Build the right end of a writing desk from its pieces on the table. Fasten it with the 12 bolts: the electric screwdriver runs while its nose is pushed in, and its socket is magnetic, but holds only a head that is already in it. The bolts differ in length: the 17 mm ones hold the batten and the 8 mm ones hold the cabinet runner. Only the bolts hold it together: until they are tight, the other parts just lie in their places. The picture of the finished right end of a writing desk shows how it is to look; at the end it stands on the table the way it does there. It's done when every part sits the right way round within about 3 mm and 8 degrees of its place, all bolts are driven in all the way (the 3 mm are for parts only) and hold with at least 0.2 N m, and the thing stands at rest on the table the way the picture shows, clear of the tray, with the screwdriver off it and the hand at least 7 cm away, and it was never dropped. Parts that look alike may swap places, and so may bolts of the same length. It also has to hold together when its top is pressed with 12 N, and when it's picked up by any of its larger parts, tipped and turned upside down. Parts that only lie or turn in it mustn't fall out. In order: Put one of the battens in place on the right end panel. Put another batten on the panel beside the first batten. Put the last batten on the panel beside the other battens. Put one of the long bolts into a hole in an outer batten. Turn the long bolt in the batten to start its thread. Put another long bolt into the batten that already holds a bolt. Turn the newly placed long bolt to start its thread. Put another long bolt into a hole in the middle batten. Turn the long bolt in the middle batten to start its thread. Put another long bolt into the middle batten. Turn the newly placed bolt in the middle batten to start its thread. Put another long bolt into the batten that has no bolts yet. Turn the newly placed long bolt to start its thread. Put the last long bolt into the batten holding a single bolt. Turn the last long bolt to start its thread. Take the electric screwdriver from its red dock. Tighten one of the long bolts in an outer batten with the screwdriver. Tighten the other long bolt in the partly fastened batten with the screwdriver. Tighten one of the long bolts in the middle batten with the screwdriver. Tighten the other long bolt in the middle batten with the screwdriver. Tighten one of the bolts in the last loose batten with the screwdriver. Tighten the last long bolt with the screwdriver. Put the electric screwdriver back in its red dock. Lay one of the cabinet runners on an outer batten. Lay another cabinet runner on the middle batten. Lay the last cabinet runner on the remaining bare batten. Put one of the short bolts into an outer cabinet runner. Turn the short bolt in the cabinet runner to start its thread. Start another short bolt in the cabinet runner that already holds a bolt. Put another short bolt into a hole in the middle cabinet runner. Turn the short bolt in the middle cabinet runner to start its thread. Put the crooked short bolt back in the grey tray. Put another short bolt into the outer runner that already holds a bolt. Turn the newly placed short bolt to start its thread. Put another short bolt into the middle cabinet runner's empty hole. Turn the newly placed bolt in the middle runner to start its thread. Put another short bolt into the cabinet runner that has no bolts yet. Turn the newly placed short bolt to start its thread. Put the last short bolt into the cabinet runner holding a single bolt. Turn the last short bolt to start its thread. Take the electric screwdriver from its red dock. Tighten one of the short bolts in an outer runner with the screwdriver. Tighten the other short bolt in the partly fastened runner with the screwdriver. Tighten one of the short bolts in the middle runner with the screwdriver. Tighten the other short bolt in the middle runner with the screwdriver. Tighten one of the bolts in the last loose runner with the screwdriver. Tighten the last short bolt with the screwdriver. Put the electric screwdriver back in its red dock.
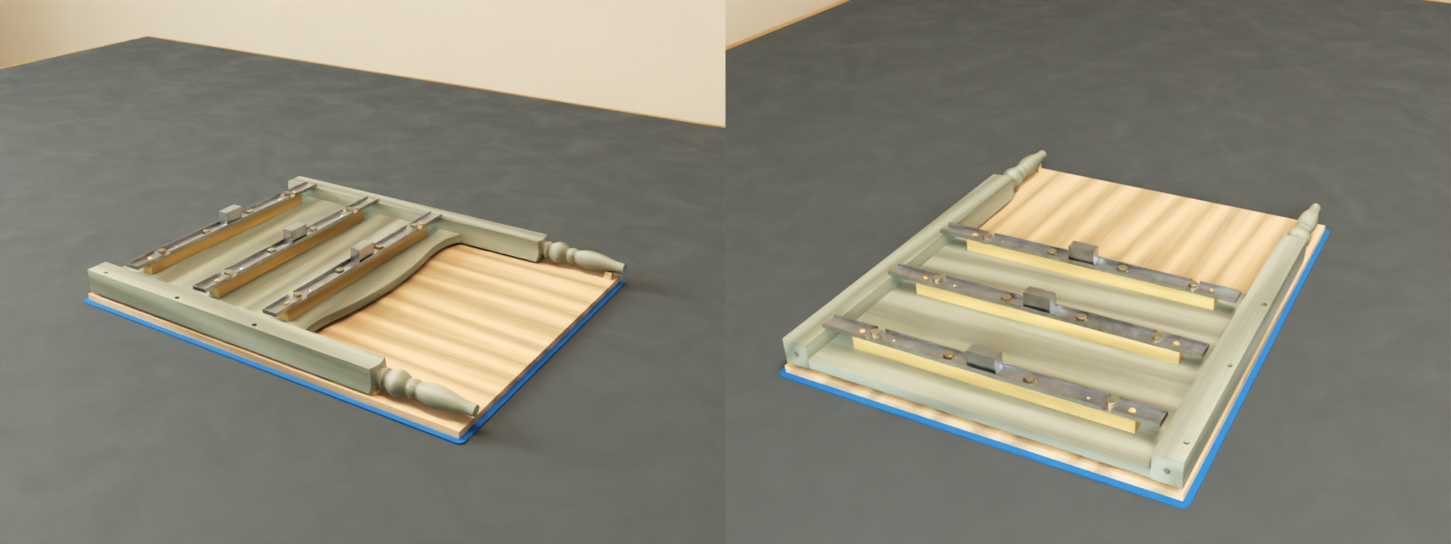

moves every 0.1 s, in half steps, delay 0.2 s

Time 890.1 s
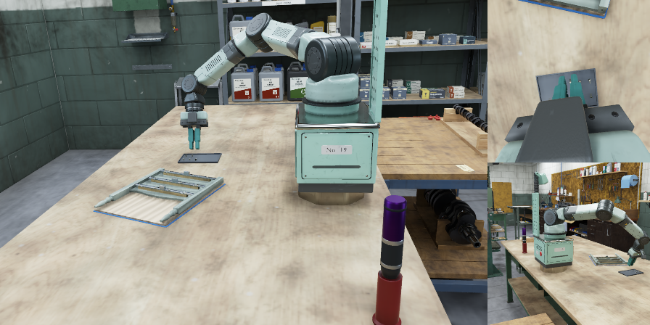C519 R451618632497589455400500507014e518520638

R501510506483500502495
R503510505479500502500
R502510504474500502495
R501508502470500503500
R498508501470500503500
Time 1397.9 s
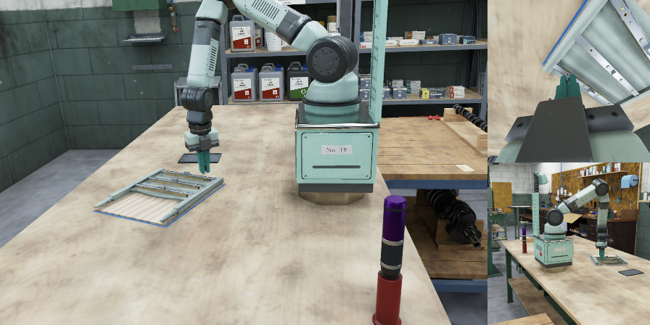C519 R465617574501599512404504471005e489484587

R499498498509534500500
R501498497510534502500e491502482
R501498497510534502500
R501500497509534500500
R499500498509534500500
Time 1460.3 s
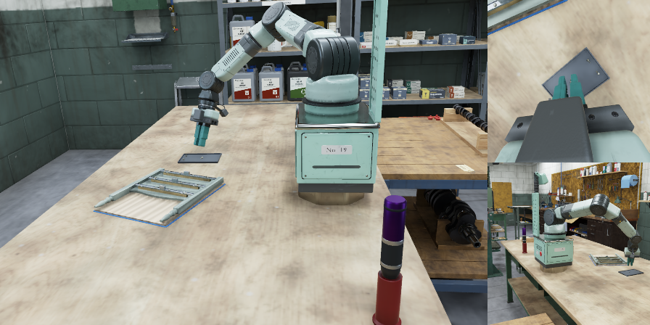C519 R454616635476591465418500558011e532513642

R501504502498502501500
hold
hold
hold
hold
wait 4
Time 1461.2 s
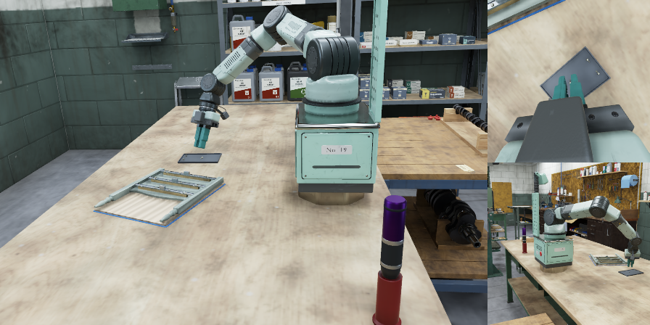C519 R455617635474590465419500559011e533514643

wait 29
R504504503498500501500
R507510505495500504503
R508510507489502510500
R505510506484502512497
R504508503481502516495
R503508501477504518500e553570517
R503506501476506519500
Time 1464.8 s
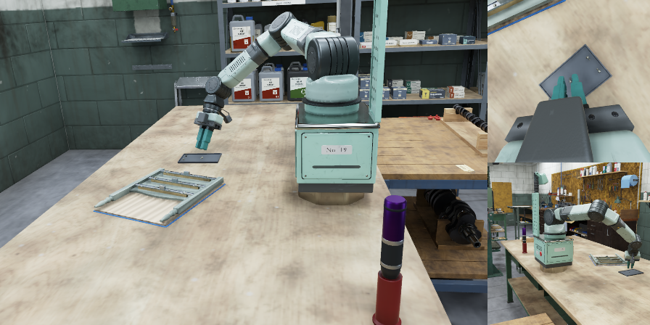C519 R456620637468584457420500560014e541524647

R502506504477504520500
R499502503478504519500
R498502501479504517497
R499502498484502512500
R499504498487502511500
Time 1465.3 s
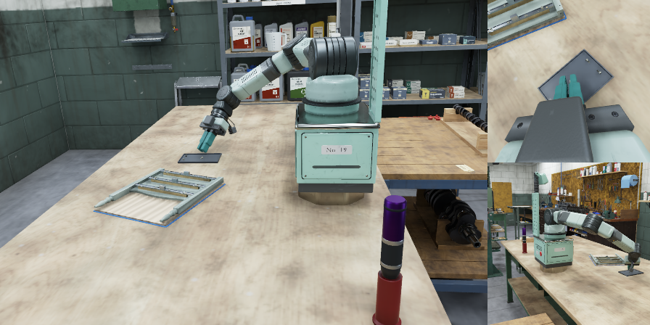C519 R456621637453566442422499563008e551542648

R500504500490502507500
R501504502494502505500
R501506502495500504500
R503510501
R500512500
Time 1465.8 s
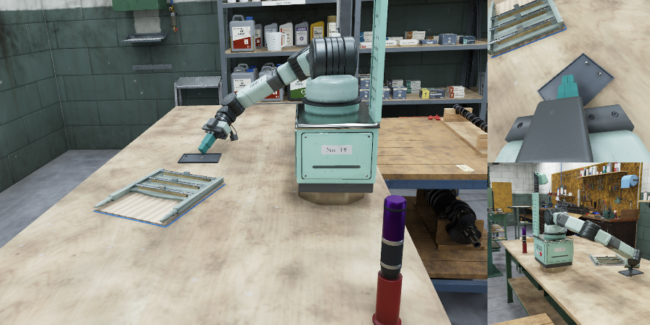C519 R456622637447557437423500564000e553549648

R500510500
R500506500
hold
hold
hold
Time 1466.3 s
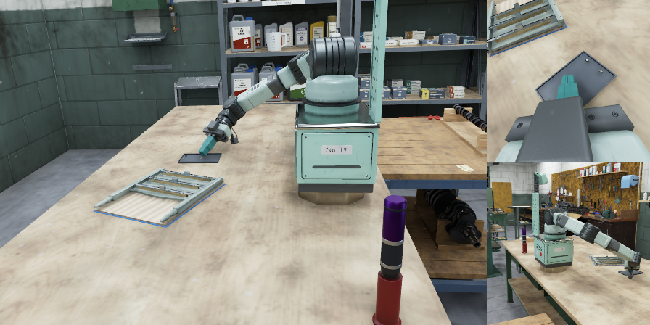C519 R456624637447556436423500564000e553551647

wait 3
R500502500
R500504500
R499506498
R499506498
hold
R497502499
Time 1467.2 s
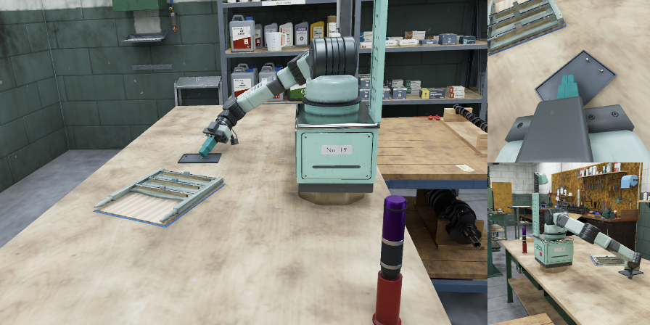C519 R456625637447556436423500564000e553551647

R496500497
R498500496
R498500496
hold
R497498499
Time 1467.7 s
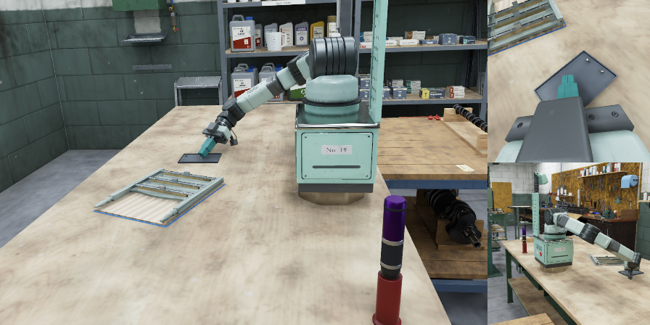C519 R456625637447556436423500564000e552551647

hold
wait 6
R501502497
R503502496
hold
hold
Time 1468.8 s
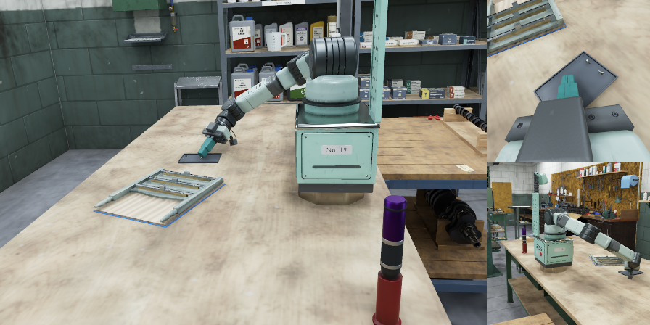C519 R456625636447556436423500564000e552551647

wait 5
R500500500500500500511
hold
hold
hold
hold
R499500498
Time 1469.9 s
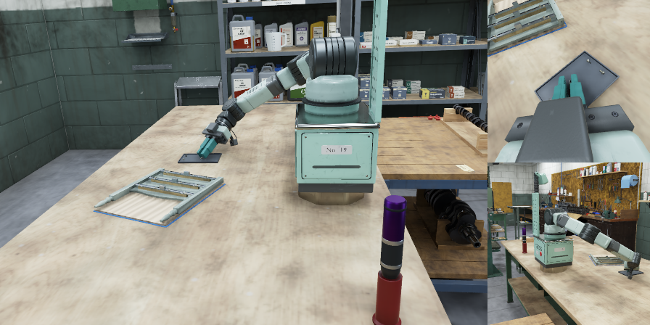C519 R456625636447556436423500564011e552551647

R497500499
R495500498
hold
hold
hold
hold
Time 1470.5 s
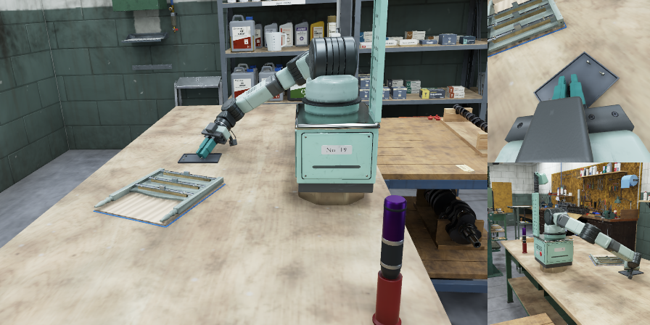C519 R455625636447556436423500564011e552551647

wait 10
R499500498
hold
hold
hold
hold
hold
hold
hold
hold
hold
R501500502
hold
hold
hold
hold
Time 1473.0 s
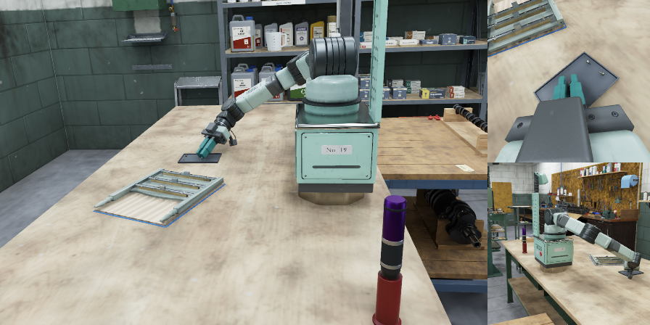C519 R455625636447556436423500564011e552551647

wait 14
R499500498
hold
hold
hold
hold
hold
hold
hold
hold
R502500499500500500497
hold
R500500500500500500509
R500500500500500500497
hold
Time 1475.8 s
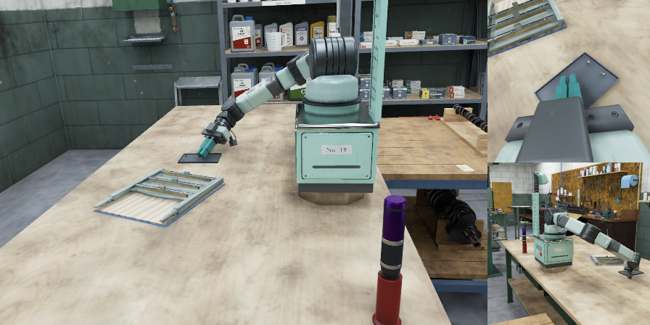C519 R455625635447556436423500564006e552551647

R500500500500500500497
hold
hold
hold
hold
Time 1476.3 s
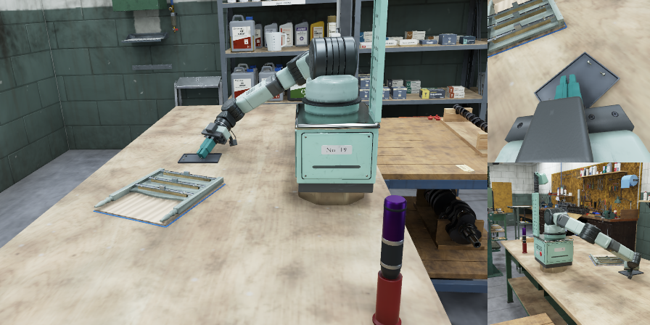C519 R455625635447556436423500564005e552551647

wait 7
R500500500500500500497
hold
hold
R500500500500500500507
hold
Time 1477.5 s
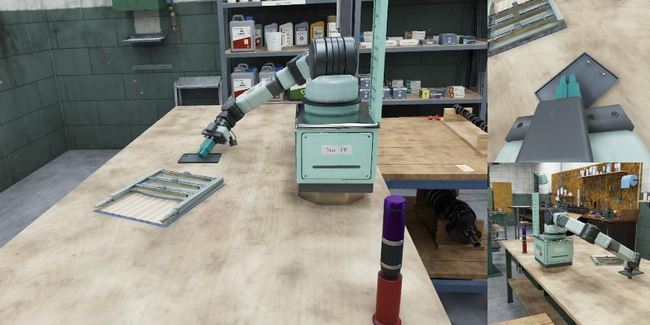C519 R455625635447556436423500564005e552551647

hold
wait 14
R500496500
R500486500
R501472497503500496500
R501458493507500492500
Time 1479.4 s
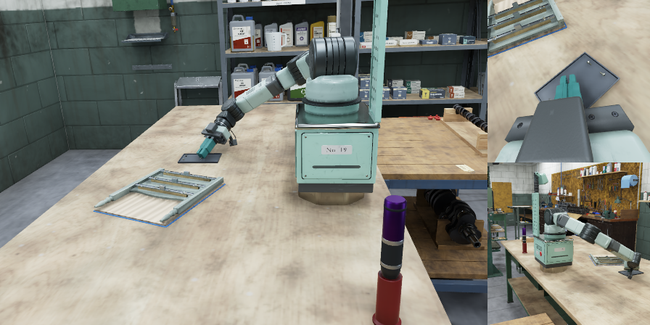C519 R455625635447556436423500564005e552550647

R499452476515496486500
R499450456522494481500
R500456436525494479500
R502464421527494478500
R502474412529492477500
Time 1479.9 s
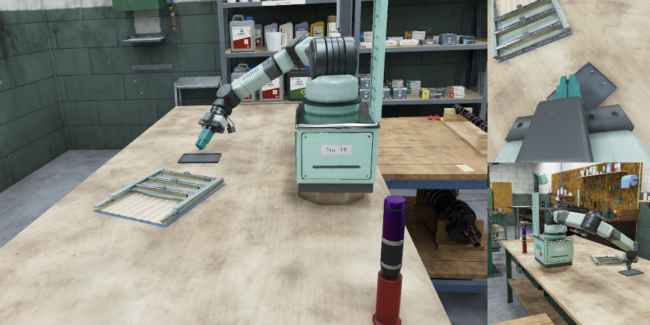C519 R455613628456570443422501562005e548526648

R501482411529492477500
R501488406530494479500
R505494404530494479500
R504494403530494479500
R503496405530494479500
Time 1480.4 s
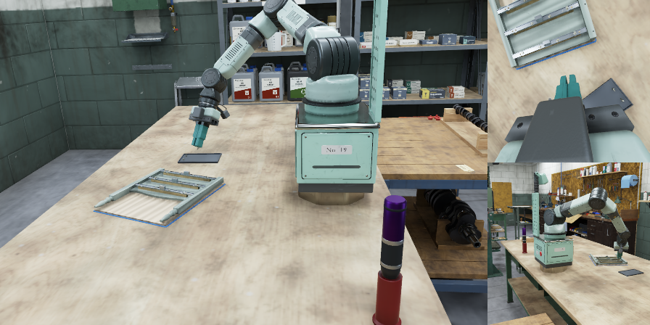C519 R456608604474589463418500557005e524494632

R503500405530492479500
R503504405530492479500
R499508411529494482500
R497512412529494482500
R497516421528494484500
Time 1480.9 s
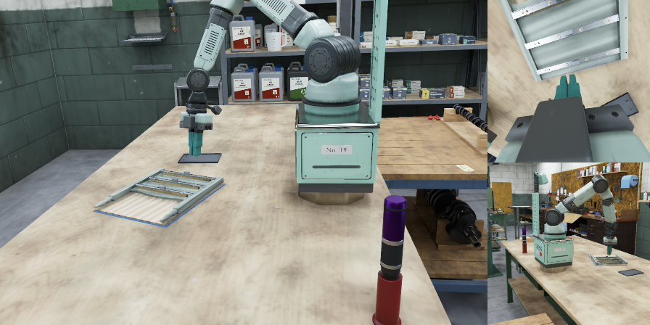C519 R457608579493599489415500552005e496477592

R497520430526494485500
R495522440524496486500
R498522454521496488500
R500522464515496490500
R501522475513496494500
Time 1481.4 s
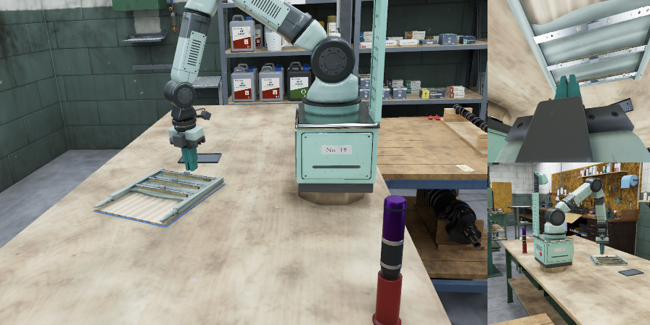C519 R457613561507599513413500548005e485481561

R500520487509498496500
R501518493507500496500
R500514496505500497500
R499512498504498498500
R500508500504498498500
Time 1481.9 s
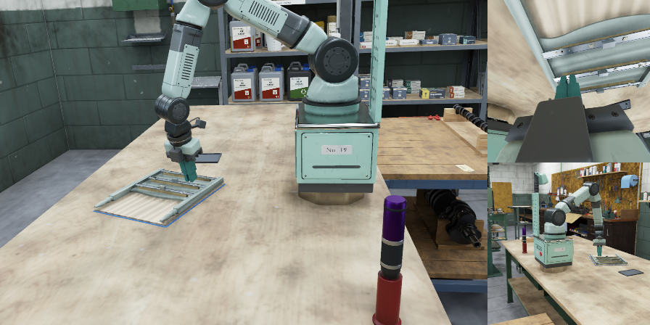C519 R457618556512597523412500547005e481487552

R500504500502500499500
hold
R500500500
hold
hold
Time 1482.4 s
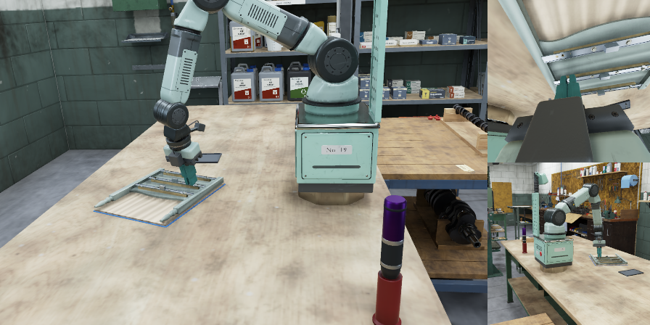C519 R457619556513596525411500546005e480488551

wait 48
R499500503
R498504505
R498504505
R499504503
R499502503498500501500
R499504503
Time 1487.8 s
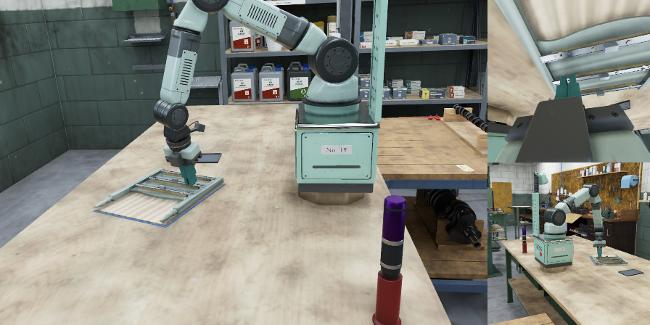C519 R457620557513596525411500546005e480489551

hold
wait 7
R498502501
R498504501
R500504500
hold
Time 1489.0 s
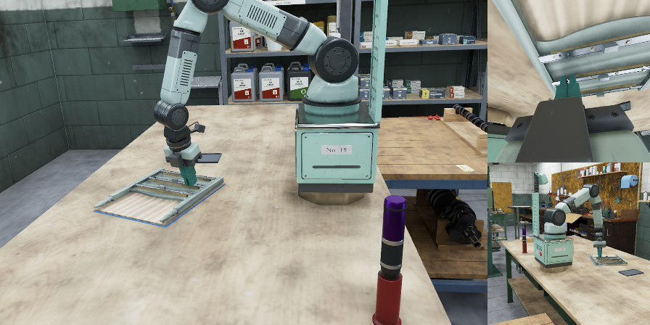C519 R456621557512596524411500546005e480489552

R500502500
R500502500
R500500500
hold
hold
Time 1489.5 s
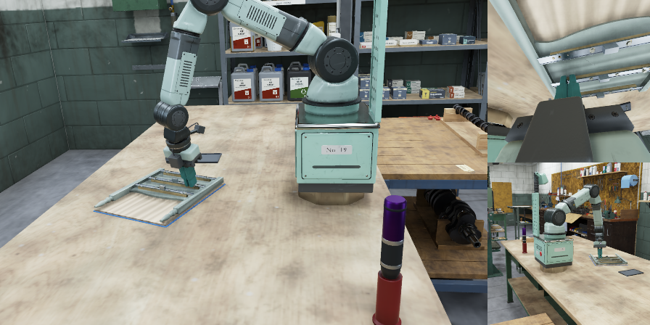C519 R456621557512596524411500546005e480490552

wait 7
R502500499
R505498497
R506498495
hold
hold
R500502500
R500504500
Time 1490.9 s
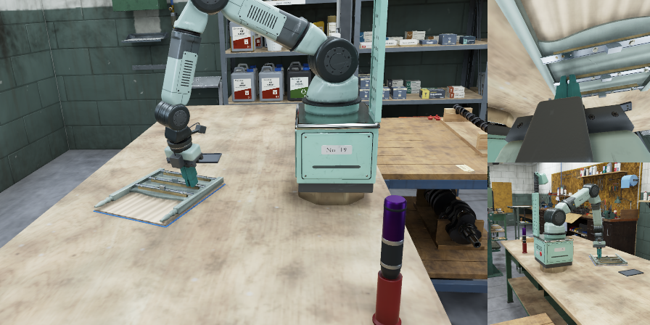C519 R457621556512596524411500546005e480489551

R500504500
R500504500
hold
R498502501
R498502501
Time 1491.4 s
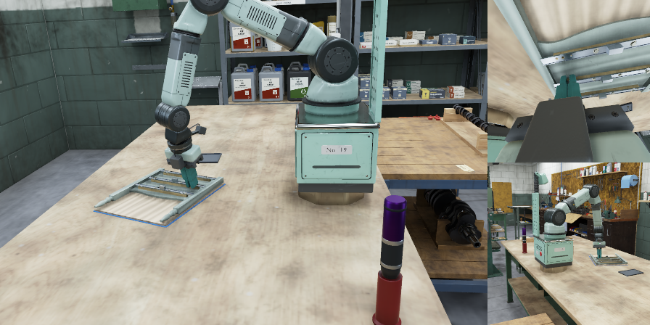C519 R457622556512596524411500546005e480490551

R500504500
hold
R500500500500500500507
hold
hold
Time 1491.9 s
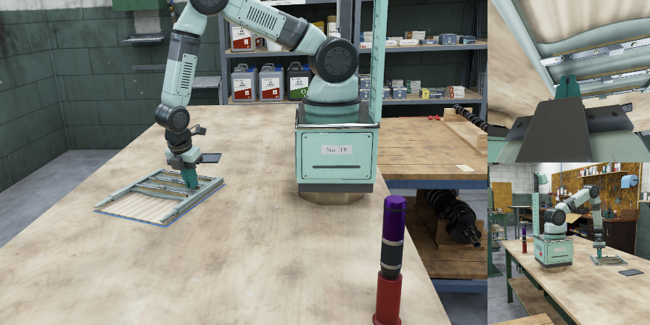C519 R457622556512596524411500546005e479490551

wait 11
R500498500
hold
hold
R502502499
hold
hold
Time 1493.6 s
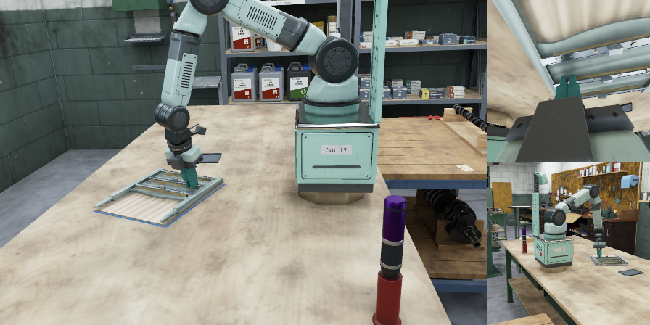C519 R457622556512596524411500546005e479490551

R500502500
hold
R500500500
hold
hold
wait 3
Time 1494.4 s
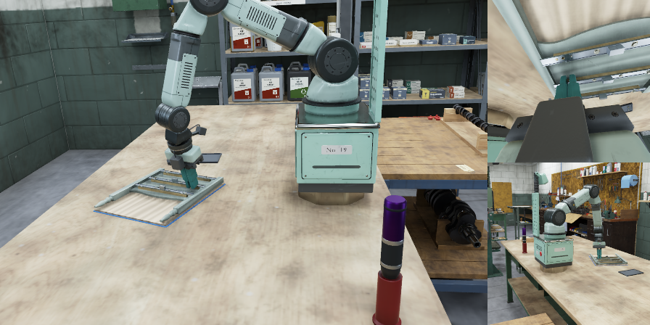C519 R457622556512596524411500546005e479490551

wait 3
R501500502
R501498502
hold
R500500500
R500502500
hold
R500502500
R499504498
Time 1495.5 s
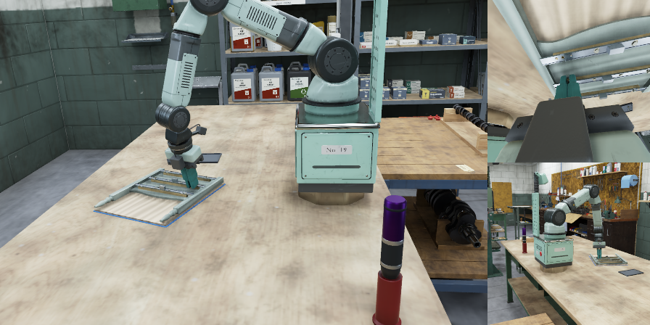C519 R457622557512596524411500546005e479490551

hold
R500500500
hold
hold
hold
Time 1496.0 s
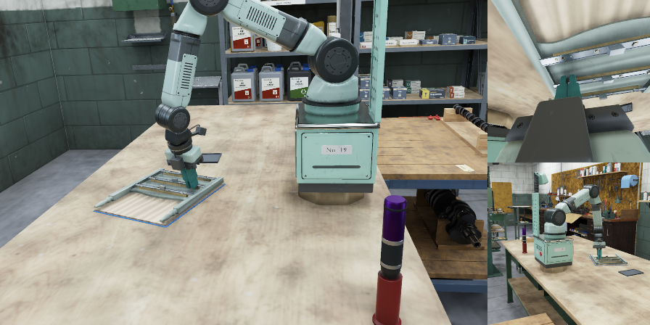C519 R457622556512596524411500546005e479490551

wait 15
R500500500500500500514
R500500500500500500509
hold
hold
hold
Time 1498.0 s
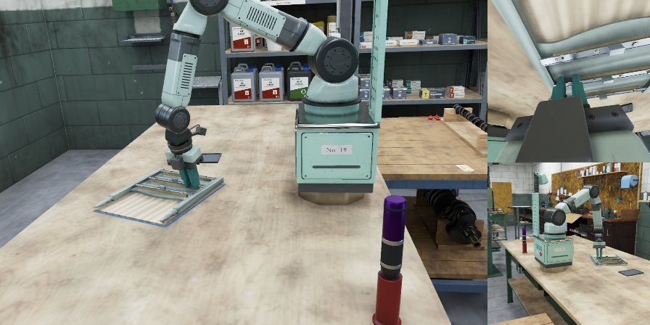C519 R457622556512596524411500546014e479490551

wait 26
R500500500500500500505
R500498500495500503500
R501496502487500506500
R502496504480500510500
R503496505477498513500
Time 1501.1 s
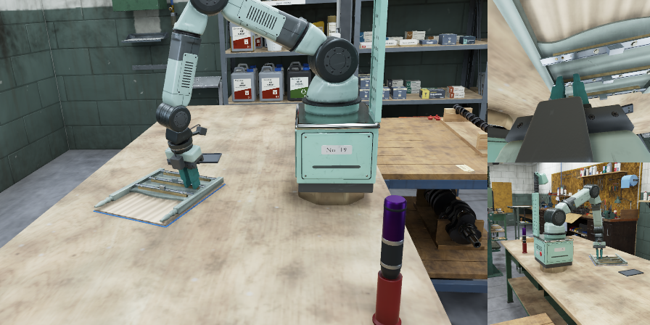C519 R457622557510597520411500546019e480489553

R503496505475486512500
R503496505478472509500
R503498505485454505500
R503498505493438504500
R502500504498430501500
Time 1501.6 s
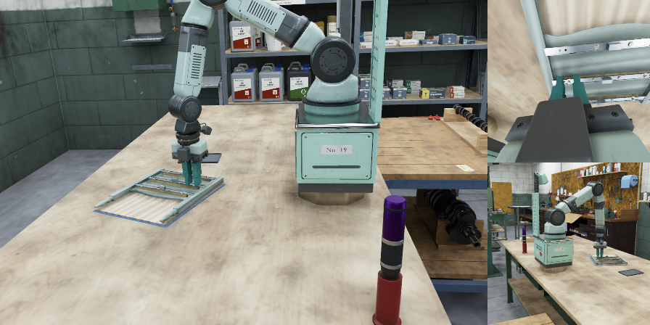C519 R458621558500600501402500521019e483486569

R501500502500426500500
R501502502500426500500
R503502501500430500500
R500502500500446500500
R500502500500464500500
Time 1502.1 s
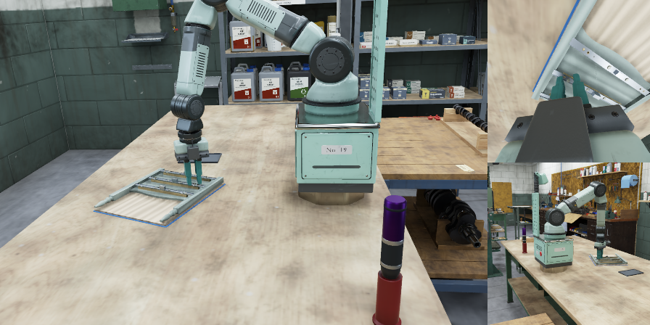C519 R458621558500600500408500462019e483487576

R500502500500482500500
hold
hold
hold
hold
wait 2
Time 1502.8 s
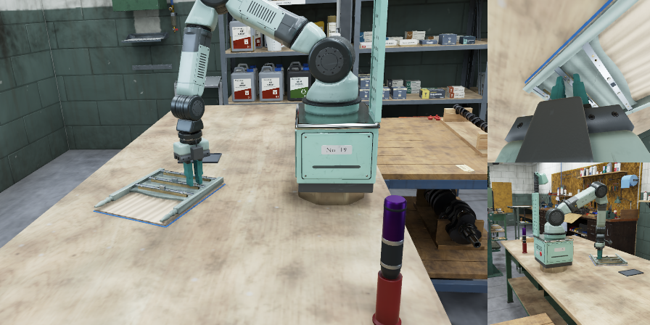C519 R458622559500600500416500446019e483488578

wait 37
R501500502
hold
hold
hold
hold
hold
hold
hold
R500500500500500500497
hold
hold
hold
R500500500500500500497
hold
